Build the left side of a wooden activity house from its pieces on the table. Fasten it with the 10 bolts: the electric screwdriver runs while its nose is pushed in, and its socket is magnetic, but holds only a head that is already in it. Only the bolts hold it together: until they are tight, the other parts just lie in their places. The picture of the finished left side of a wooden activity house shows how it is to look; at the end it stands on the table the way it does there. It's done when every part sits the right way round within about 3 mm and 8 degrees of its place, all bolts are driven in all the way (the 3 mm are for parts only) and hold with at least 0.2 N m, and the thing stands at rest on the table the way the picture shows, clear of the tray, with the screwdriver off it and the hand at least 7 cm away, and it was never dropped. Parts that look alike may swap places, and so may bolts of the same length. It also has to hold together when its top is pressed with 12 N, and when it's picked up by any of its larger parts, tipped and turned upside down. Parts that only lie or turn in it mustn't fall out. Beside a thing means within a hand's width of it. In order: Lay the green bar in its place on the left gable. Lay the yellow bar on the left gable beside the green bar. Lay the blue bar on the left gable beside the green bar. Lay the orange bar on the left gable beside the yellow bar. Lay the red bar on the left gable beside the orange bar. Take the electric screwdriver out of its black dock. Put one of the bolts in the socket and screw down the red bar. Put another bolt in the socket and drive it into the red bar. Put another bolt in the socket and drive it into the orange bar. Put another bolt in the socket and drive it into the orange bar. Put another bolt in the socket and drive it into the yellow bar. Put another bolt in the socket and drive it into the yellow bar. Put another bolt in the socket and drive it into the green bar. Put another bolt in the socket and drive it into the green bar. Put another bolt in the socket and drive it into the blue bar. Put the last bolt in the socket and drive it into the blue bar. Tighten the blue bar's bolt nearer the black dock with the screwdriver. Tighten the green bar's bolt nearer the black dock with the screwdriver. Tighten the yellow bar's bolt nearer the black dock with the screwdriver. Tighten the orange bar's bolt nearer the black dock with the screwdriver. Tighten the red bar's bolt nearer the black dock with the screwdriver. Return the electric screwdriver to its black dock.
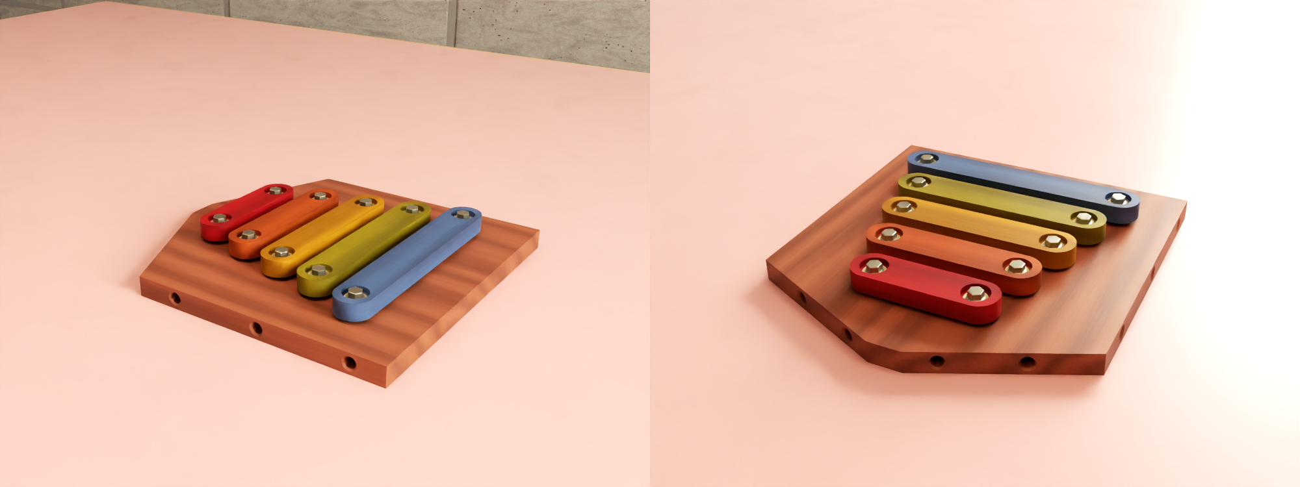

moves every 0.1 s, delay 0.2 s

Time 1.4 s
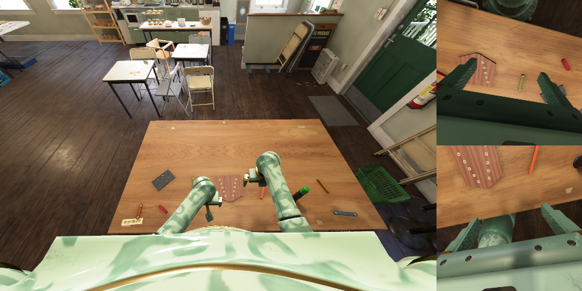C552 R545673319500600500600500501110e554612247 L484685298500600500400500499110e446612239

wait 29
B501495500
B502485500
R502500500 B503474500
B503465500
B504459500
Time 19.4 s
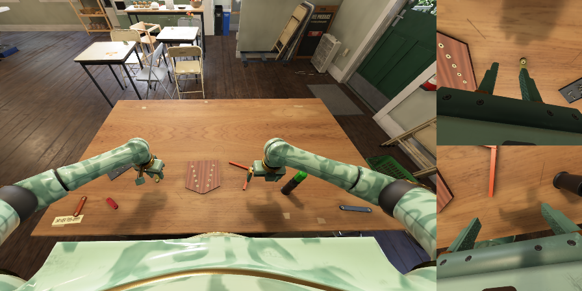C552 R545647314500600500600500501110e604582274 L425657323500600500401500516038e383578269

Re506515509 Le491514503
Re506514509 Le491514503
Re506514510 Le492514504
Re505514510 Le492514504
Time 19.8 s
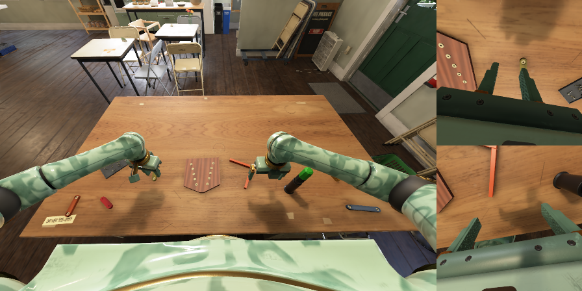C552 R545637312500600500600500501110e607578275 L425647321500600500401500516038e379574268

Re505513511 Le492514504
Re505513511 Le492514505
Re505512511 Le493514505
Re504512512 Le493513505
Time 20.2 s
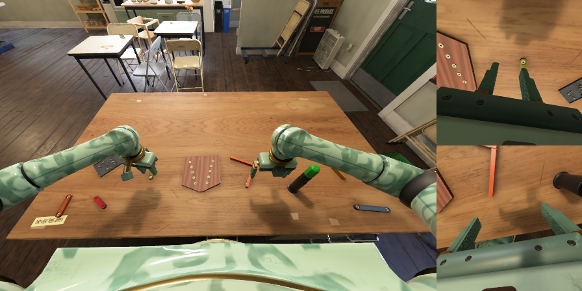C552 R545627310500600500600500501110e609573276 L425637319500600500401500516038e376569267

Re504511512 Le494513505
Re504510511 Le494512505
Re503509511 Le495511505
Re503508510 L500500500e495511505
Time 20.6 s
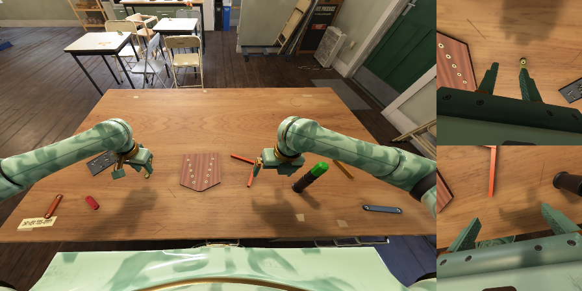C552 R545617307500600500600500501110e611568277 L425626315500600500401500516038e373564265

Re503508510 Le496511505
Re502507509
Re502506509 Le496509504
R500501499
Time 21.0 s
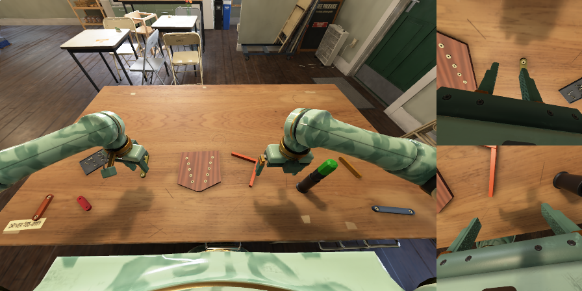C552 R545608303500600500600500501110e612563278 L425618312500600500401500516038e371560264

Re501505507 Le497508504
L500500500
Re501506508 L500502499e497509504
L500500500
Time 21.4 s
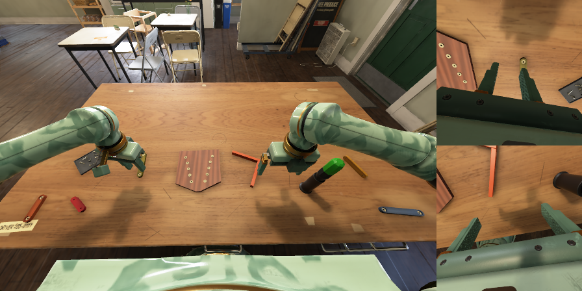C552 R545603301500600500600500501110e613559279 L425612310500600500401500516038e370558263

hold
Re501502504 Le499503502
R500501499
hold
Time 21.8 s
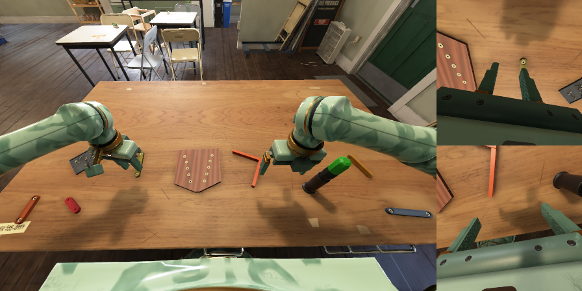C553 R545599299500600500600500501110e613556279 L425608308500600500401500516038e369556262

hold
hold
hold
hold
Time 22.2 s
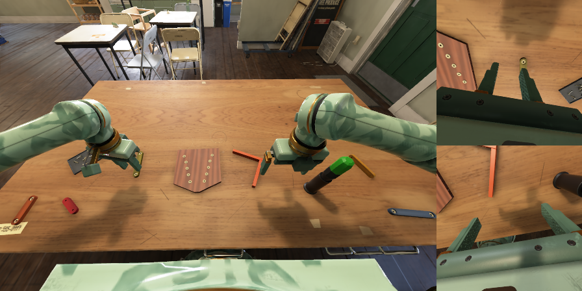C552 R545597299500600500600500501110e614555279 L425606308500600500401500516038e369555262

hold
hold
hold
hold
hold
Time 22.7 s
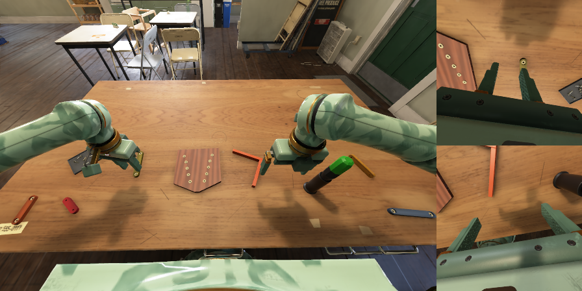C552 R545597299500600500600500501110e614555279 L425607308500600500401500516038e369555262

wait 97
R501500500 L500500500
R507498502500497500500 L497503505500498500500
R515497504500493500500 L493508511500495500500
R528495507500488500500 L487515520500491500500
R539494510500484500500 L483521528500488500500
R546492512500482500500 L480523532501486500500
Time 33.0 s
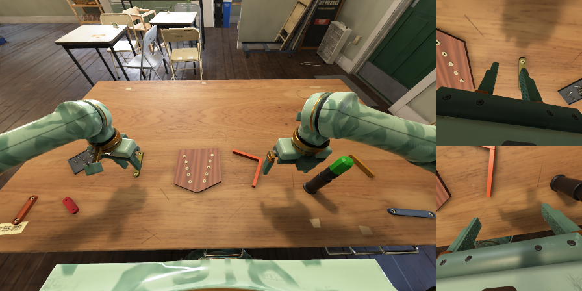C552 R548597300500600500600500506110e616555277 L424608310500600500401500513038e369555262

R548492513500480500500e521494469 L480523531501487500500
R546492512500480500500 L484518524501490500500
R543492511500482499500 L489512517501493500500
R534493508501486499500 L494505509501496500500
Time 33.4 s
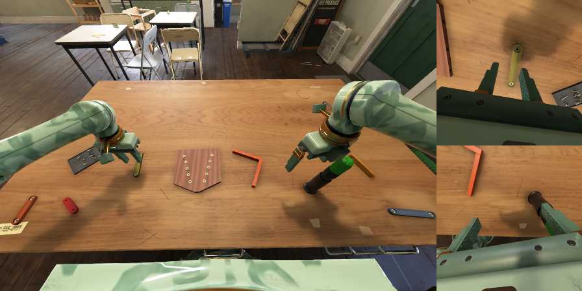C552 R566594304499600500595501531110e625552264 L416617322500600499400500495038e372560265

R523495505501491499500
R511498503500495500500
hold
R500500500
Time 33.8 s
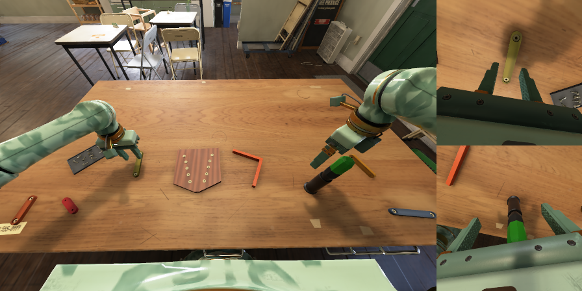C552 R580591308500600500587500550110e629548256 L413620326501600500401501488038e373561266

hold
hold
hold
hold
hold
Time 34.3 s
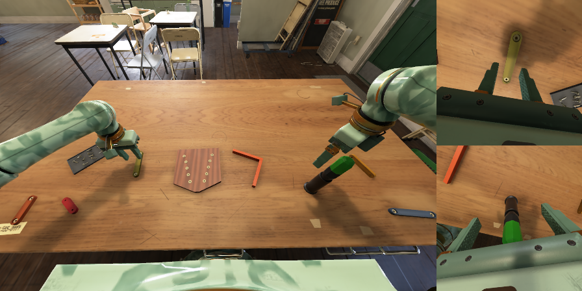C552 R581591308499600500586501551110e629548256 L414620326501600500401501489038e373561266

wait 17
L500501499500500500496
L499505499
L498511499500499501500
L498518500
L498521500
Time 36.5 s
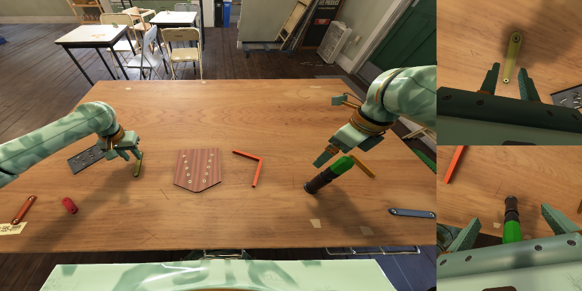C552 R581591308499600500586501551110e629548256 L413622326501600500401501488034e373561266

L498519500
L499514500501499500503
L500509499
L500505499500500500496
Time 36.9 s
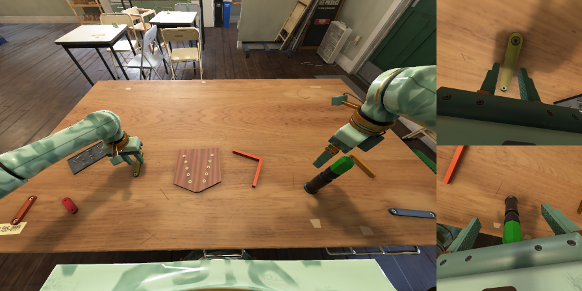C552 R581591308499600500586501551110e630548256 L413630326500600500401500488034e375565265

hold
hold
L500499500500500500496
hold
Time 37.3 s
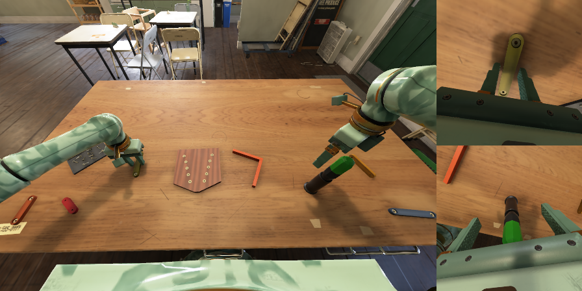C552 R581591308499600500586501551110e629548256 L412632326500600500401500487033e375566265

L500499500500500500496
hold
L500500499500500500496
hold
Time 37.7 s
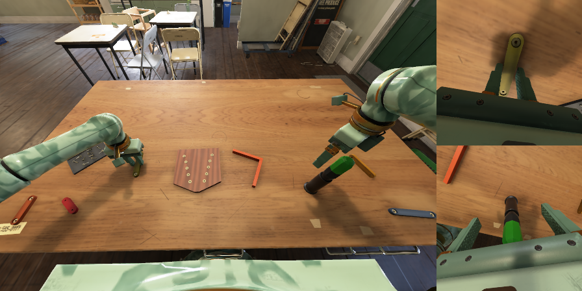C552 R581591308499600500586501551110e629548256 L412632326500600500401500487025e375566265

L500500500500500500496
hold
L500499500500500500496
hold
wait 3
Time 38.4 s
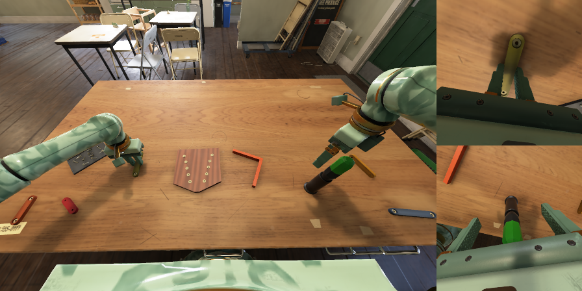C552 R581591308499600500586501551110e629548256 L412632326500600500401500487020e375566265

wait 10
L500495499
L500489499
L502481499501501500500
L504476500500503500500
L513477500500509500500
L522483501500516500500
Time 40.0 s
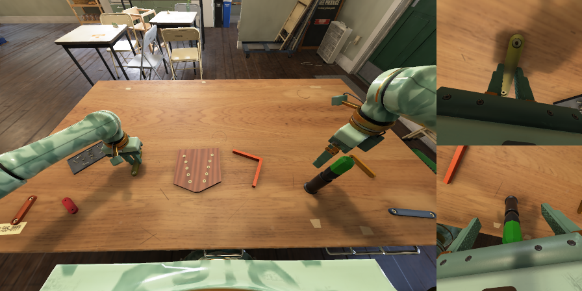C552 R581591308500600500586501551110e630548256 L413628326500600500401500488020e374564265

L533490501500524500500
L540495501499530500500
L543498501500533500500
L544498500500533500500
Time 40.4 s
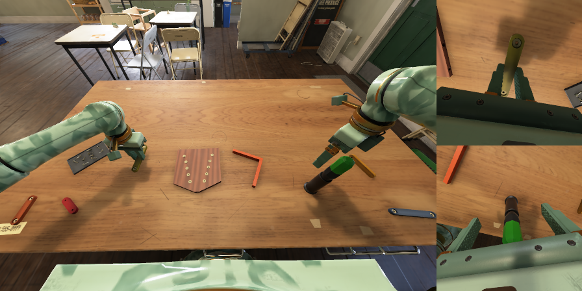C552 R581591308500600500586501551110e629548256 L421620326500600500400500509020e376563269

L544498500500533500500
L544498501500533499500
L545498501500533499500e529511519
L544498501500533500500
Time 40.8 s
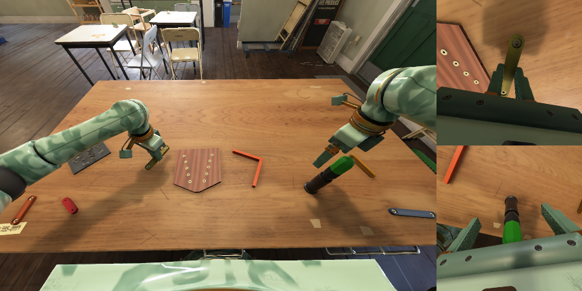C552 R581591308500600500586500551110e629548256 L439620327500600500416500554020e386567278

L544497500500533500500
L543497500501532500500
L542498500501531499500
L539499500500529500500
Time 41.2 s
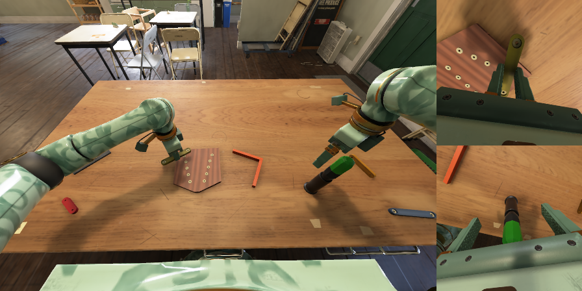C552 R581591308500600500586500551110e629548256 L458619327500600499451501587020e398570286

L530501500500522500500e527508508
L520503500501515500500
L510505500501507499500
L503505500
